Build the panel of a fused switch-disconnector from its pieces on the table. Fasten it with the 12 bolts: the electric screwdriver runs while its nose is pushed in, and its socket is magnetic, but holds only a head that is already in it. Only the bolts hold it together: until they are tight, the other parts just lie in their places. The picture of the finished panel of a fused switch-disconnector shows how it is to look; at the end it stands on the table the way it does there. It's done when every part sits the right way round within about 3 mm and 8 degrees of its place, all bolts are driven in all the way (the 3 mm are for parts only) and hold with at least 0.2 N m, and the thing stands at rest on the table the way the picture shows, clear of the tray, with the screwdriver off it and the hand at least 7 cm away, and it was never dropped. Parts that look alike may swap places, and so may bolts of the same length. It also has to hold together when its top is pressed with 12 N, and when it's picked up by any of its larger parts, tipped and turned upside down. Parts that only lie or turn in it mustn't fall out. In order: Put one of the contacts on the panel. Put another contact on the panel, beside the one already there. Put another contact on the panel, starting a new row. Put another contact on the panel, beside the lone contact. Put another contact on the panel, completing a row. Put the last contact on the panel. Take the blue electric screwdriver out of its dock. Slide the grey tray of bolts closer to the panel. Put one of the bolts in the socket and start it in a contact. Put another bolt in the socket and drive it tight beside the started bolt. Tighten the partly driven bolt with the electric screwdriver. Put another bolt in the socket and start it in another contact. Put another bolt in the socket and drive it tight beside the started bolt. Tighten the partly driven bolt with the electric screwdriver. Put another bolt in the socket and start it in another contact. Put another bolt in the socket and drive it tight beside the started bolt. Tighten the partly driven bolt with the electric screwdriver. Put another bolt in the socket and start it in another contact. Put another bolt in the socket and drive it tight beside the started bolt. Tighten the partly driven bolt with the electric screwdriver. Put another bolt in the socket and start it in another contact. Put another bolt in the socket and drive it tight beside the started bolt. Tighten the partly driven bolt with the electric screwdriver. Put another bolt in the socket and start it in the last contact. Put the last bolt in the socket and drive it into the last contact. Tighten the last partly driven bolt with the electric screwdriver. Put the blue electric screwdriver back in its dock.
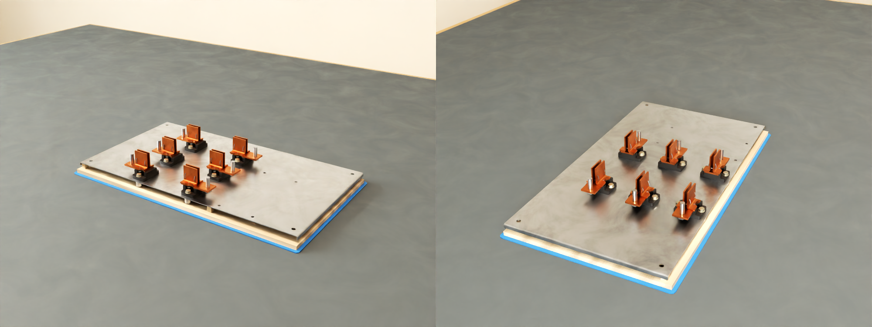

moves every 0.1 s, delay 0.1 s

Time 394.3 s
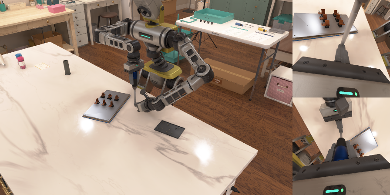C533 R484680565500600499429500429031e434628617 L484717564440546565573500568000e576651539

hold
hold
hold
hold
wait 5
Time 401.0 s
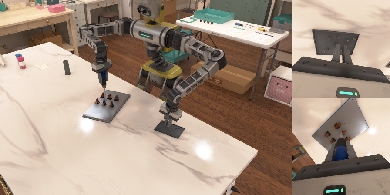C533 R437686578500600499430500429031e405632644 L532723520491599513416486552008e591635545

L511509490497488492500
L504511497499496497500
L501507500500499499500
hold
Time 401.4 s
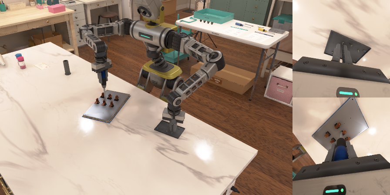C533 R437686578500600499429500429031e405633644 L538727515503600509406500533008e589636543

hold
hold
hold
hold
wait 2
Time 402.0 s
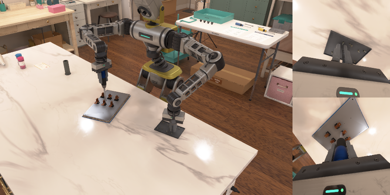C533 R437686578500600499429500429031e405633644 L538727515503600509406500533008e589636543

hold
hold
hold
hold
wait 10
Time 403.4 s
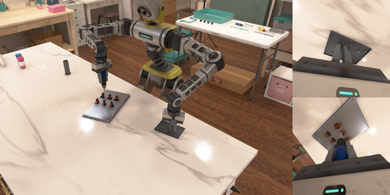C533 R437686578500600499429500429031e405633644 L538727515503600509406500533008e589636543

hold
hold
hold
hold
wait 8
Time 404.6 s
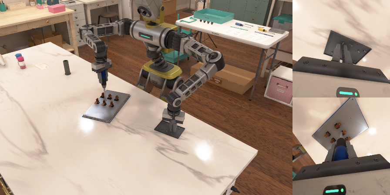C533 R437686578500600499429500429031e405633644 L538727515503600509406500533008e589636543

hold
hold
hold
hold
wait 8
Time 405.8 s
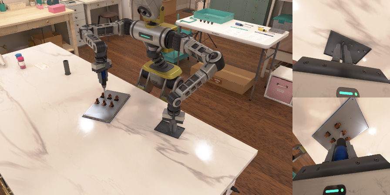C533 R437686578500600499429500429031e405633644 L538727515503600509406500533008e589636543

hold
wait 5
R500500500
R500501500 L500502501500501500500
R500503500 L499505501500502500500
